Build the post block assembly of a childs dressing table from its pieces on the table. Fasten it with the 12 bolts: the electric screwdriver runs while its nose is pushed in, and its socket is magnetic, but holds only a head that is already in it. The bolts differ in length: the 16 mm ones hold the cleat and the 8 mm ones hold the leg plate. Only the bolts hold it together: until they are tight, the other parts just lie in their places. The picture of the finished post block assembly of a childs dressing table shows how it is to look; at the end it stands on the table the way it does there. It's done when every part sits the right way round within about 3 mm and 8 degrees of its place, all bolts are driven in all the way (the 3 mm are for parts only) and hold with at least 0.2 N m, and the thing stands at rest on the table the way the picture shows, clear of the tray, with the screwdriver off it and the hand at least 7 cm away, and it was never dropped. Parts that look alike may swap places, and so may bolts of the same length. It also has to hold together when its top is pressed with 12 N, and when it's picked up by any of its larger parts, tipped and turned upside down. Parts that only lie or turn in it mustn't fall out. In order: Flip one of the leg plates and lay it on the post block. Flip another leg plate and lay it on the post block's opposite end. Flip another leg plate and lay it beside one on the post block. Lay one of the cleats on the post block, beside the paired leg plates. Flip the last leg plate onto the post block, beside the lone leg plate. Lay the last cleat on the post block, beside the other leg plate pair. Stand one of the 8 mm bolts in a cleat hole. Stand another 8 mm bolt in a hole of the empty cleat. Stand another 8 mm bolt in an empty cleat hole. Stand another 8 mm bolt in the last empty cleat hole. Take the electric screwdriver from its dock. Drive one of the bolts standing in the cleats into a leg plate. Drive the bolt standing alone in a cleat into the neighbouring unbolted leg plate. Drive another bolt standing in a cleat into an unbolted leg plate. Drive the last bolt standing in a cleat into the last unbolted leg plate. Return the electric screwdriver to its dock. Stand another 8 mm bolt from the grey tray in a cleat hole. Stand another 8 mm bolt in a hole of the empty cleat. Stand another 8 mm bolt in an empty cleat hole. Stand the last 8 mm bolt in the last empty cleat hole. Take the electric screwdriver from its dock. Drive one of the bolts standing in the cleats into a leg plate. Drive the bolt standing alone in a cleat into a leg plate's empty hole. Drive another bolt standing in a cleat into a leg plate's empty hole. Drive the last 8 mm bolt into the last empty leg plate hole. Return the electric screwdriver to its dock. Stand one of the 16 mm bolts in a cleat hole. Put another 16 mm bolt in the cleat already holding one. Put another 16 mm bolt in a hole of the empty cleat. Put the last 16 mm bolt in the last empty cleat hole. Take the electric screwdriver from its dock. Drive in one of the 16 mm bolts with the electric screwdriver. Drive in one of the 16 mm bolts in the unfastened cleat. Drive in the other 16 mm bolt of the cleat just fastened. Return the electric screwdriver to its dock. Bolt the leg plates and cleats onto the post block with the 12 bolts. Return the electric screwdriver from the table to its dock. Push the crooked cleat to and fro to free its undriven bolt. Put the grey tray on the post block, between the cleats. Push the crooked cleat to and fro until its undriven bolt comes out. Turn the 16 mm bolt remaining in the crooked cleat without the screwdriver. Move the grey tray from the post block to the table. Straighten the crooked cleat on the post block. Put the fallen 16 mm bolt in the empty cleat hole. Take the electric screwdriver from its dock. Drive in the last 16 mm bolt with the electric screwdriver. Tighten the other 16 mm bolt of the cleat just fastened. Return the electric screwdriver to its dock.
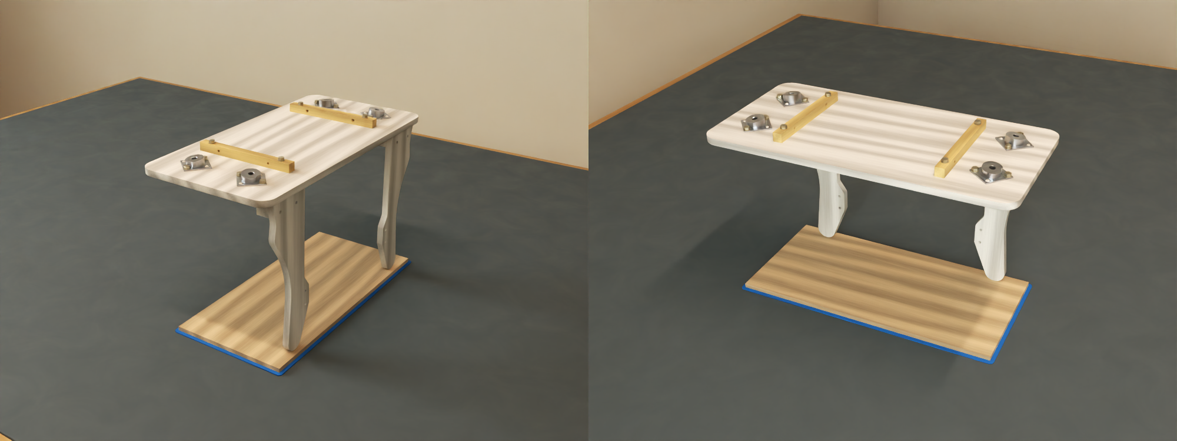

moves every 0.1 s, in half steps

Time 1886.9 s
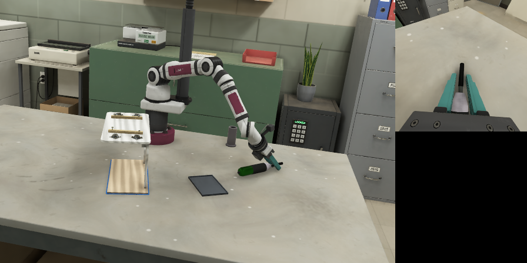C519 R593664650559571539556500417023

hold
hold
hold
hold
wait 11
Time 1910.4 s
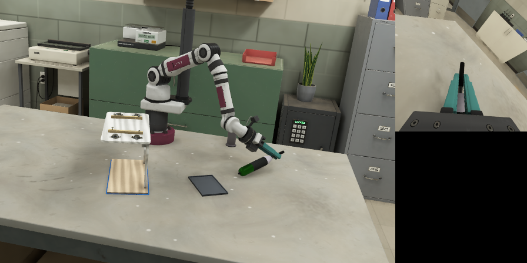C519 R594653649584552513540454421010

R500488497484506482500
R498490497482506483500
R498490497484506485500
R497490500484506485500
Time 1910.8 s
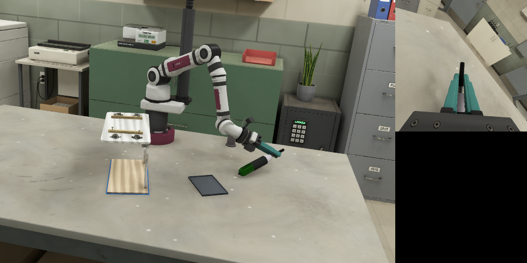C519 R594651649591542504530441425010

R497488500484506485500
R500488497482506483500
R499488496482506483500
R498490497484506485500
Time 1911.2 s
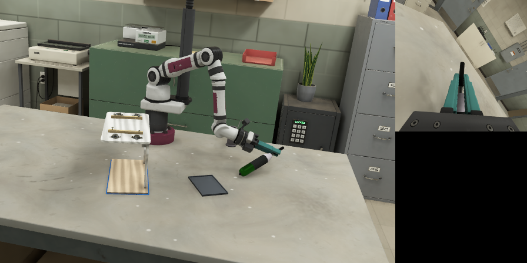C519 R593648648595530495519429432010

R498488497484508485500
R498488497484508485500
R498490497484508485500
R498490497484508485500
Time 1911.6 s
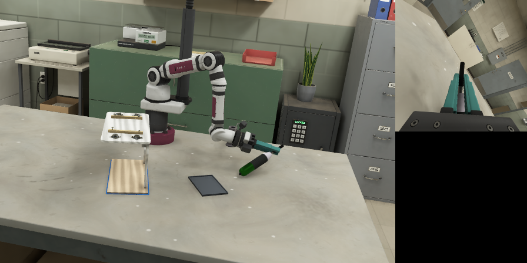C519 R593646648598519488507422438010

R498490497484508485500
R498494497484508489500
R498498497484506495500
R499502498481504502500
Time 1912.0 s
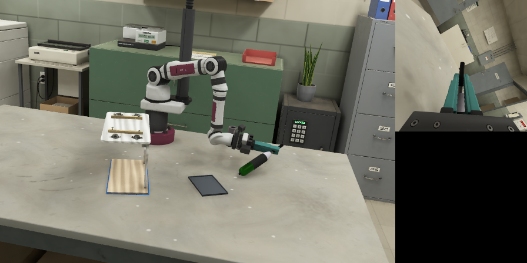C519 R592645647598508481497414449010

R499506498482504509500
R500512500481502514500
R500512500482502519500
R500512500482502519500
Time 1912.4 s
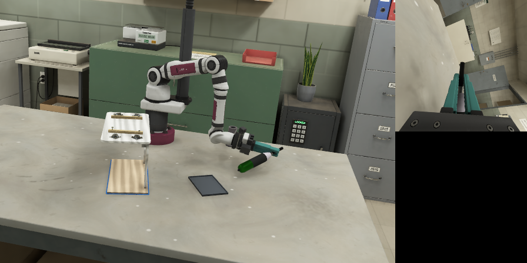C519 R592648647596514477504408461010

R500514500482500519500
R500514500482500516500
R498512501484500515500
R498508501488500514500
